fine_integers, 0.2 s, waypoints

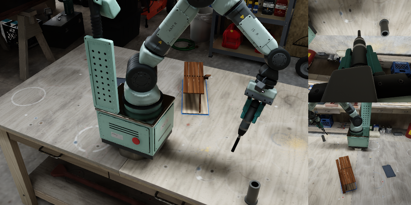R 28 -438 289, -34 18 -92, 6 -97 -21, 31. Camera -927 -554 1003, 72 37 -58, 45 -89 -1
2762,-43826,28939,-28922,-1402,4985,3100

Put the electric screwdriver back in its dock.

-5278,-50097,28939,-30842,1461,1488,19
